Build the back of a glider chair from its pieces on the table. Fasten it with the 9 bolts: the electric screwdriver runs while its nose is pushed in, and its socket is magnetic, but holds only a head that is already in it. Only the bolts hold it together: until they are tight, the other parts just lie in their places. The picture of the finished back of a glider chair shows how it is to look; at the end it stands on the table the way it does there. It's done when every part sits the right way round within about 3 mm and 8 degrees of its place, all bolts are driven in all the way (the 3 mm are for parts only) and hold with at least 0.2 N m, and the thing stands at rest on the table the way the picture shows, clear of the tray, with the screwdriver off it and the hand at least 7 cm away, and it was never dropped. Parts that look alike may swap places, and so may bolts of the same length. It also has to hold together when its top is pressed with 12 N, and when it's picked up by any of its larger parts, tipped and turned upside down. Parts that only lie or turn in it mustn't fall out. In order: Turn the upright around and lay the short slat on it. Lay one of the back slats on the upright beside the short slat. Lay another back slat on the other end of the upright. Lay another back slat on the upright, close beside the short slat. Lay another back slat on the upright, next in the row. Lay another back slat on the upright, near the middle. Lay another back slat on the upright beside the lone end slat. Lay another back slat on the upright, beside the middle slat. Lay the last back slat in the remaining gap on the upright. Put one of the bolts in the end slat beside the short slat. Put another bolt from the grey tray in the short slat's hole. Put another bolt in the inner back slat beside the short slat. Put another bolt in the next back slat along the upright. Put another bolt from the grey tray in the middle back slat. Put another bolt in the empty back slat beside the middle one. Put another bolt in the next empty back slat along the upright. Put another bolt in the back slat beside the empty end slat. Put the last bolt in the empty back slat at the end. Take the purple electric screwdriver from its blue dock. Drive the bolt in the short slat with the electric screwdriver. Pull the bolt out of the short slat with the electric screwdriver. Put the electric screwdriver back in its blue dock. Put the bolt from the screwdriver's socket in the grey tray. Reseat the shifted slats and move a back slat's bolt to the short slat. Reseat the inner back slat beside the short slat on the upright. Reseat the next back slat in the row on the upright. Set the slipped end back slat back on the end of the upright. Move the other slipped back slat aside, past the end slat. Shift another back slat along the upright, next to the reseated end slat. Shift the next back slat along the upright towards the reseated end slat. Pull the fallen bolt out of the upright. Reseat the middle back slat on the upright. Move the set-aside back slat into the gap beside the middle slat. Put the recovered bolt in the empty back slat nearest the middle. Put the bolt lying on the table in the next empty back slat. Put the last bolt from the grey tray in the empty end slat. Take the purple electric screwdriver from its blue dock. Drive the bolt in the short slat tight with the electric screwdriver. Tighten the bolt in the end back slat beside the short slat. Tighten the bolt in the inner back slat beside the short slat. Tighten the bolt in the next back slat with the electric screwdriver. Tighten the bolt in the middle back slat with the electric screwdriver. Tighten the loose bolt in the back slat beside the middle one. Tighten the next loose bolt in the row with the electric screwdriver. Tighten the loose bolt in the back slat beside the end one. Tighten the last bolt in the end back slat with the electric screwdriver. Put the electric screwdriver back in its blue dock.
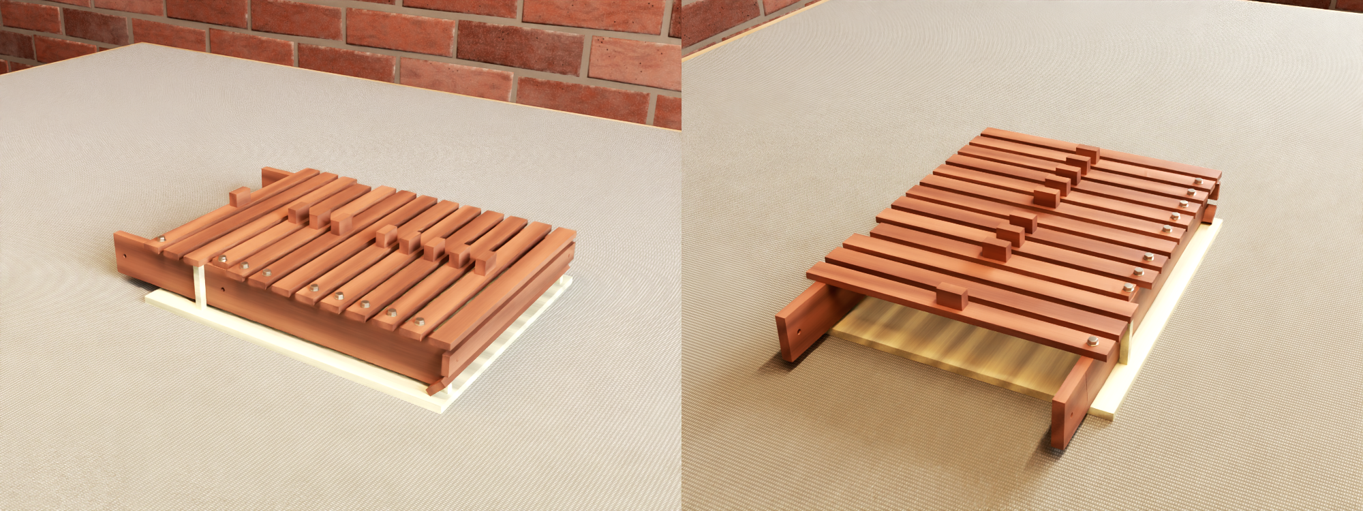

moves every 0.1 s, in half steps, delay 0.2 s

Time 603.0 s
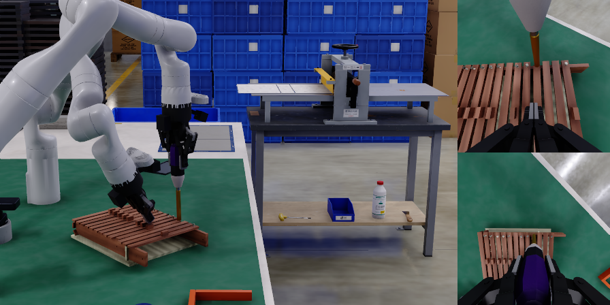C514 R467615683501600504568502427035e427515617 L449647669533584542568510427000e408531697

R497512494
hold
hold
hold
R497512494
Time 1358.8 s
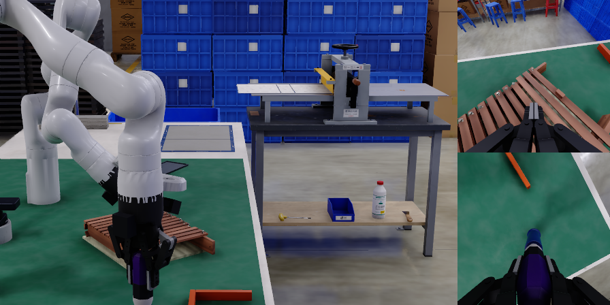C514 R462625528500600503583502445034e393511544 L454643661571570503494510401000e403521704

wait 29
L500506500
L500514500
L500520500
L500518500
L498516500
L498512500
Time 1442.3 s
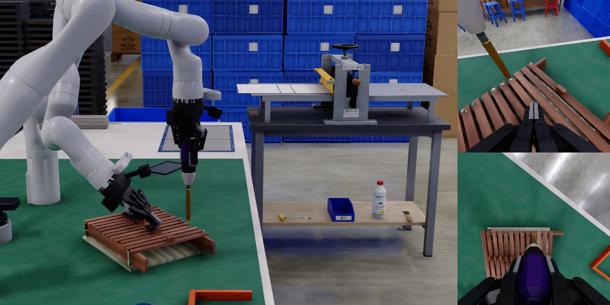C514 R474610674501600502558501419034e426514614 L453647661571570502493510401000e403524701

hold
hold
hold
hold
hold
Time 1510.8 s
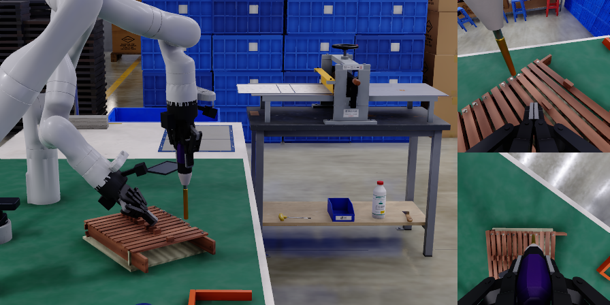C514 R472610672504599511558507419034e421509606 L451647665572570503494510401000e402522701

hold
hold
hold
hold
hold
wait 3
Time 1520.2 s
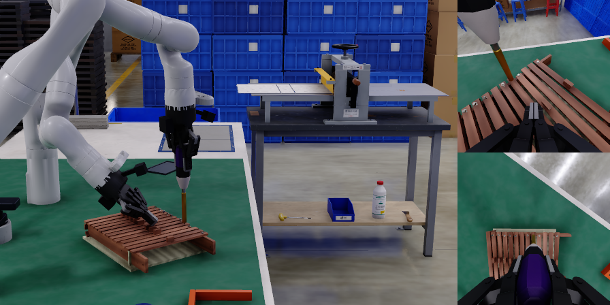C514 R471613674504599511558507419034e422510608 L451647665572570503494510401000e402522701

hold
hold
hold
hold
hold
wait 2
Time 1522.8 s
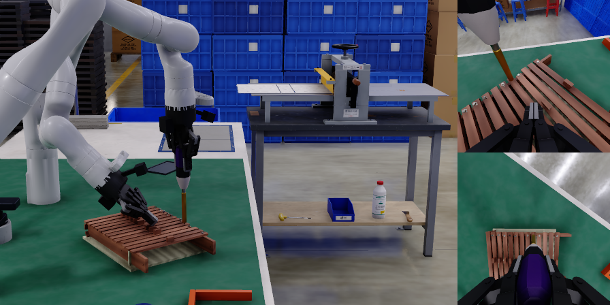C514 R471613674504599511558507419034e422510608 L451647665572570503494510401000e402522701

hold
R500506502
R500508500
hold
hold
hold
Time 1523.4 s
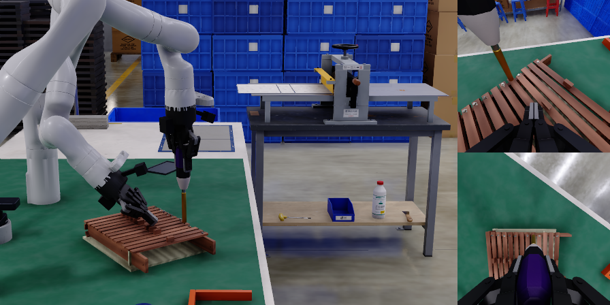C514 R471614674503599511558507419034e423510609 L451647665572570503494510401000e402522701

hold
hold
hold
hold
R500506500
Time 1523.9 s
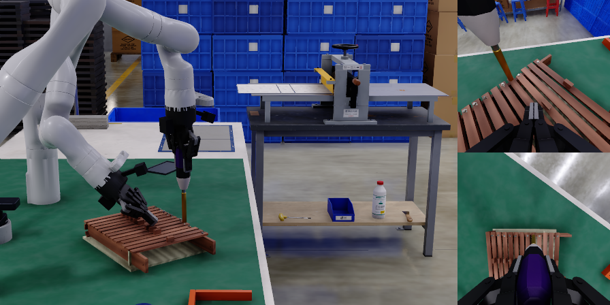C514 R471614674504599511558507419034e423510608 L451647665572570503494510401000e402522701

hold
hold
hold
hold
hold
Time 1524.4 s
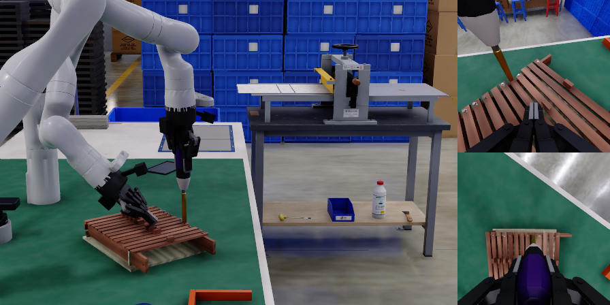C514 R471614674504599511558507419034e423510608 L451647665572570503494510401000e402522701

hold
hold
hold
hold
hold
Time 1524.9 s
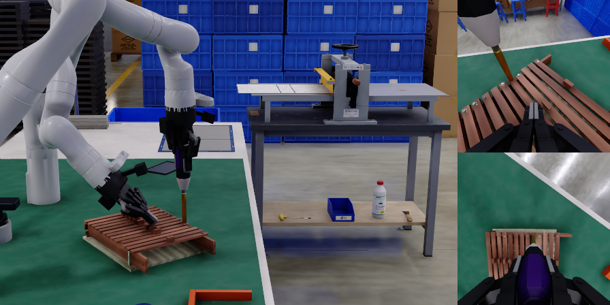C514 R471614674503599511558507419034e423510608 L451647665572570503494510401000e402522701

hold
hold
hold
hold
hold
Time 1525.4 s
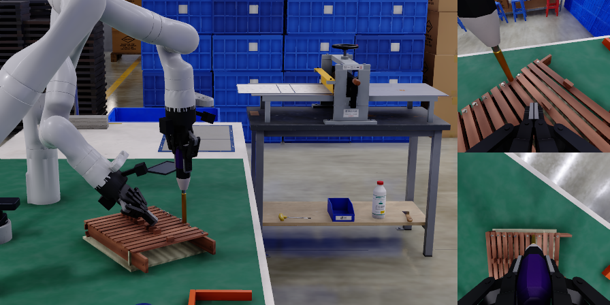C514 R471614674504599511558507419034e423510608 L451647665572570503494510401000e402522701

hold
hold
hold
hold
hold
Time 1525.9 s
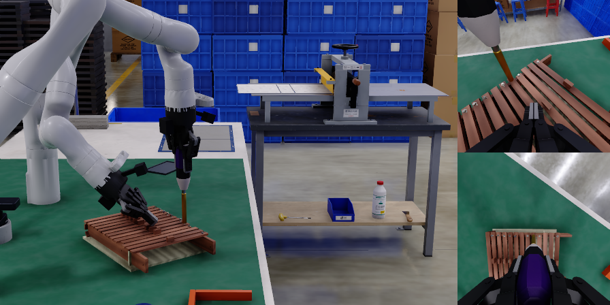C514 R471614674504599511558507419034e423510608 L451647665572570503494510401000e402522701

hold
hold
hold
hold
hold
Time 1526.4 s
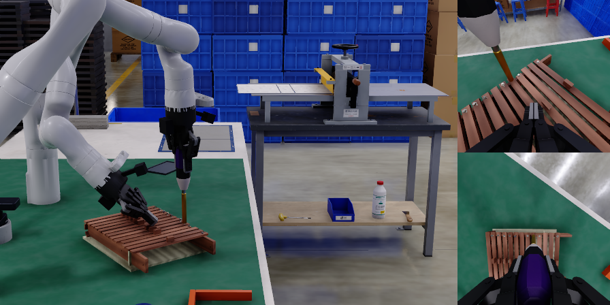C514 R471614674504599511558507419034e423510608 L451647665572570503494510401000e402522701

hold
hold
hold
hold
hold
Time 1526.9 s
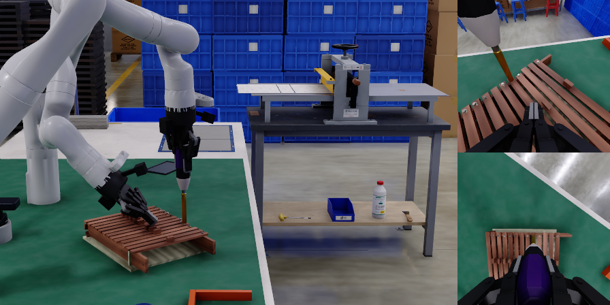C514 R471614674504599511558507419034e423510608 L451647665572570503494510401000e402522701

hold
hold
hold
hold
hold
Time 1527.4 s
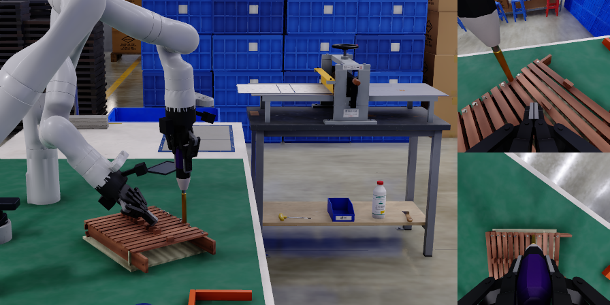C514 R471614674504599511558507419034e423510608 L451647665572570503494510401000e402522701

hold
hold
hold
hold
hold
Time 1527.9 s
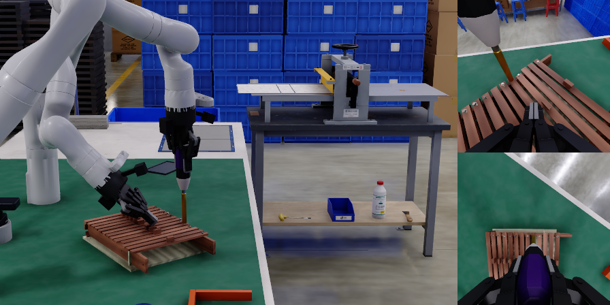C514 R471614674504599511558507419034e423510608 L451647665572570503494510401000e402522701

hold
hold
hold
hold
hold
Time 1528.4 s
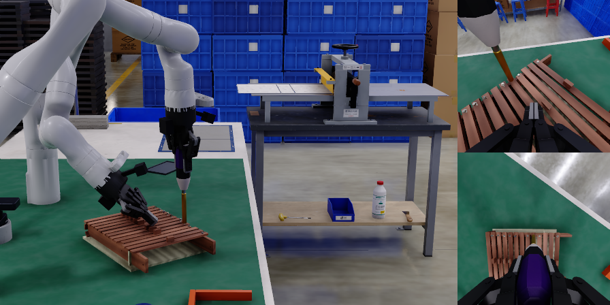C514 R471614674504599511558507419034e423510608 L451647665572570503494510401000e402522701

hold
hold
hold
hold
hold
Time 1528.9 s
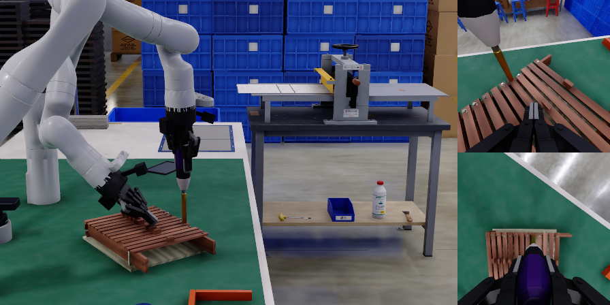C514 R471614674504599511558507419034e423510608 L451647665572570503494510401000e402522701

hold
hold
hold
hold
hold
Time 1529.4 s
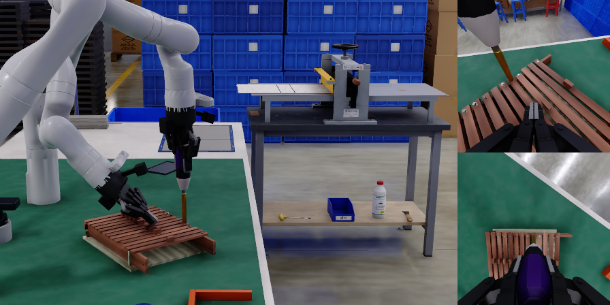C514 R471614674504599511558507419034e423510608 L451647665572570503494510401000e402522701

hold
hold
hold
L500508500
R501506504498500498500 L500504500
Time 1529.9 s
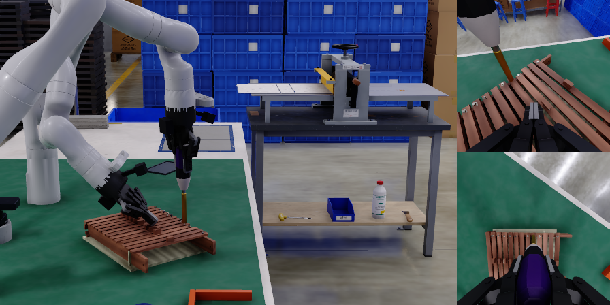C514 R471614674504599511558507419034e423510608 L451647665572570503494510401000e402522701

R501506506496500499500 L500502500
R501506504496500501500
R502506502498500502500
R500506502498500500500
R499506504496500501500
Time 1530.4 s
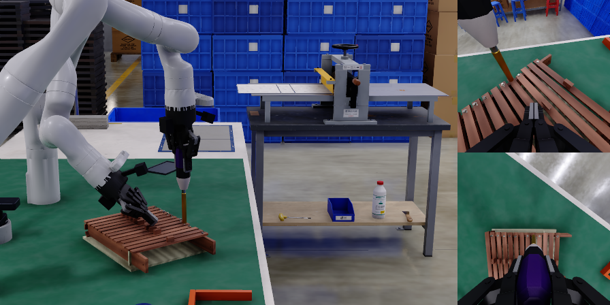C514 R471614675504600509559505419034e423511611 L451647665571570503494510401000e402522702

R499506506494500499500
R501508506496500501500
R503508504496500501500
R504508501496500503500
R502508502
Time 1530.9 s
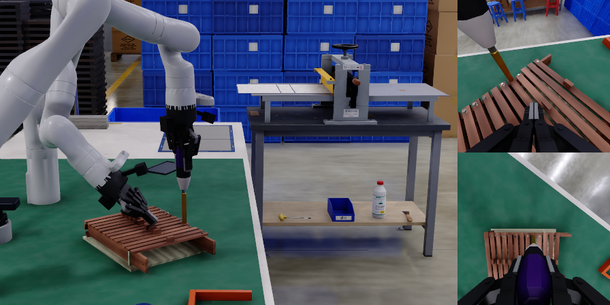C514 R471614677503600505559502419034e424512614 L451647665571570503494510401000e402522702

R500508502498500500500
hold
hold
R500508498
hold
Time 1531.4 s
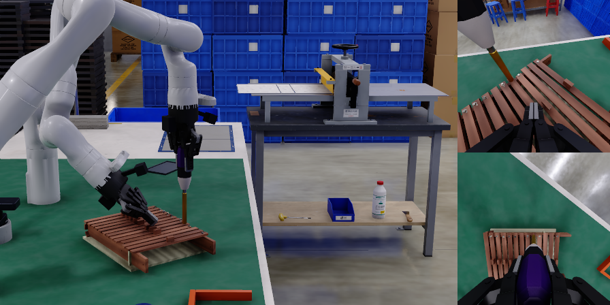C514 R471614678502600503559501419034e426514616 L451647665571570503494510401000e402522702

hold
hold
R500508500
R500508500
hold
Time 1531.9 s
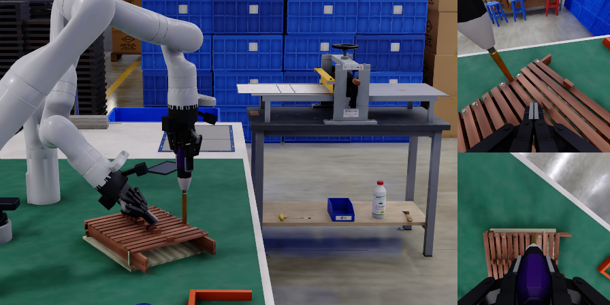C514 R471615677502600503559501419034e426514616 L451647665571570503494510401000e402522702

hold
R500508500
R500510500
R500510500
hold
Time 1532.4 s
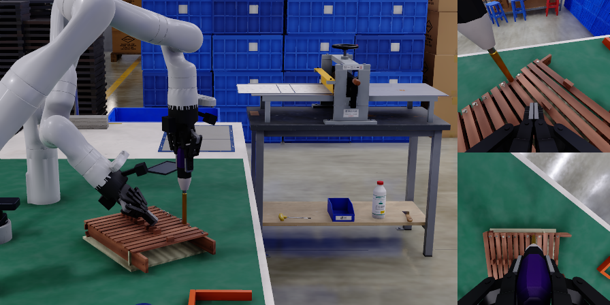C514 R471615678502600503559501419034e426514616 L451647665571570503494510401000e402522702

hold
hold
hold
hold
hold
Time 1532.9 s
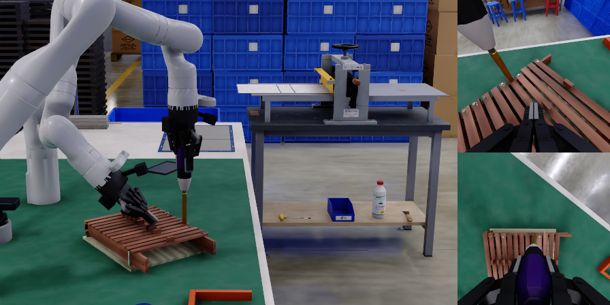C514 R471615678502600503559501419034e426514617 L451647665571570503494510401000e402522702

hold
hold
hold
hold
hold
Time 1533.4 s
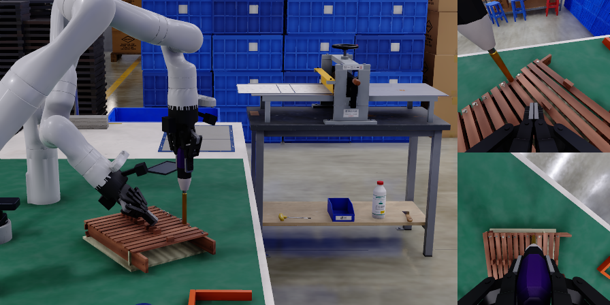C514 R471615678502600503559501419034e426514617 L451647665571570503494510401000e402522702

hold
hold
hold
hold
hold
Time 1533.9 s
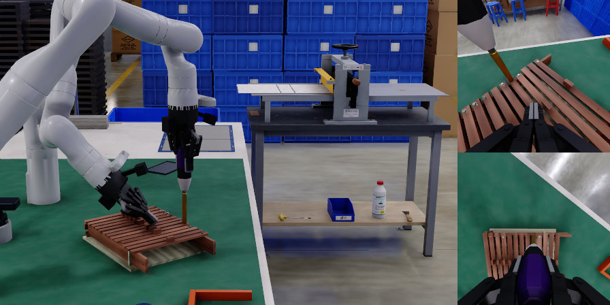C514 R471615678502600503559501419034e426514617 L451647665571570503494510401000e402522702

hold
hold
hold
hold
hold
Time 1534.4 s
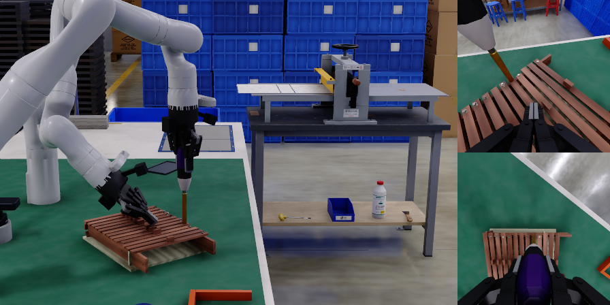C514 R471615678502600503559501419034e426514617 L451647665571570503494510401000e402522702

hold
hold
hold
hold
hold
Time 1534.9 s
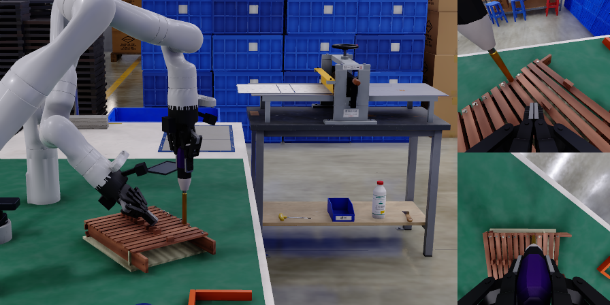C514 R471615678502600503559501419034e426514617 L451647665571570503494510401000e402522702

hold
hold
hold
hold
hold
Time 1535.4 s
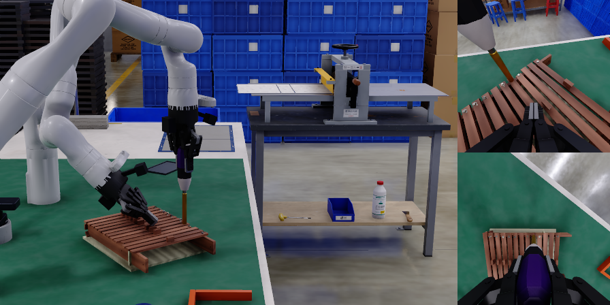C514 R471615678502600503559501419034e426514617 L451647665571570503494510401000e402522702

hold
hold
hold
hold
hold
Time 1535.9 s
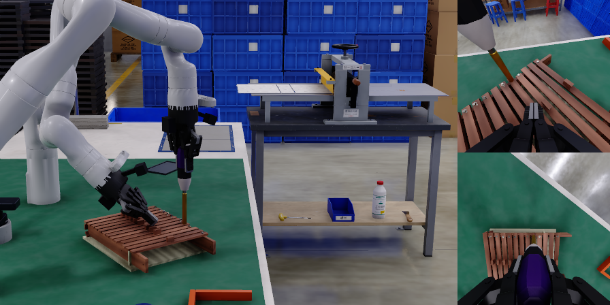C514 R471615678502600503559501419034e426514617 L451647665571570503494510401000e402522702

hold
hold
hold
hold
hold
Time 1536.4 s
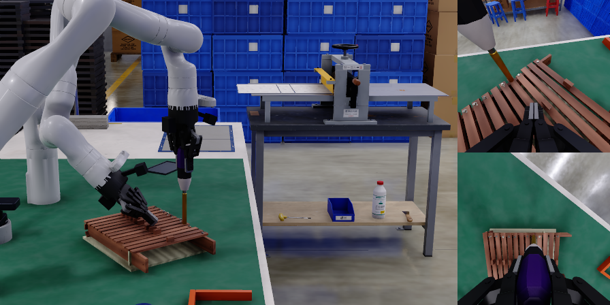C514 R471615678502600503559501419034e426514617 L451647665571570503494510401000e402522702

hold
hold
hold
hold
hold
